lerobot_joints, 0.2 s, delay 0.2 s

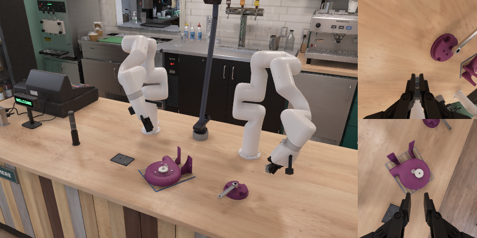R joints 40 -11 -18 124 22 59 -104, 460 -102 278, 0 41 -91, 91 39 17, 26. L joints -9 -9 -31 141 15 62 -20, 343 497 134, 0 -39 -92, 47 -81 34, 7. Camera 1584 590 962, -81 -38 -44, -43 90 0
{"right_j1.pos": 39.7, "right_j2.pos": -10.7, "right_j3.pos": -18.3, "right_j4.pos": 124.1, "right_j5.pos": 22.2, "right_j6.pos": 58.9, "right_j7.pos": -104.0, "right_grip.pos": 29, "left_j1.pos": -9.3, "left_j2.pos": -8.9, "left_j3.pos": -31.3, "left_j4.pos": 141.4, "left_j5.pos": 14.5, "left_j6.pos": 62.2, "left_j7.pos": -20.2, "left_grip.pos": 8}

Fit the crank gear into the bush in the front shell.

{"right_j1.pos": 43.8, "right_j2.pos": -8.1, "right_j3.pos": -18.3, "right_j4.pos": 121.7, "right_j5.pos": 33.5, "right_j6.pos": 55.7, "right_j7.pos": -121.4, "right_grip.pos": 29, "left_j1.pos": -6.2, "left_j2.pos": -9.6, "left_j3.pos": -27.8, "left_j4.pos": 141.0, "left_j5.pos": 25.8, "left_j6.pos": 69.4, "left_j7.pos": -5.4, "left_grip.pos": 0}
